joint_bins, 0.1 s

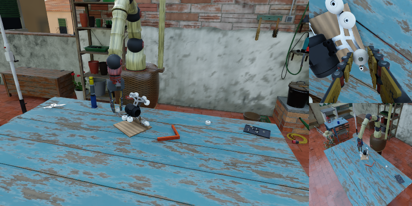R joints -6 15 39 95 0 30 148, 542 52 142, -1 0 -100, 61 -79 0, 32. Torso joints 273. Base. Camera 1550 519 664, -89 -21 -41, -24 97 2

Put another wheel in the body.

128 129 128 128 128 127 128 54 128 128 128 128
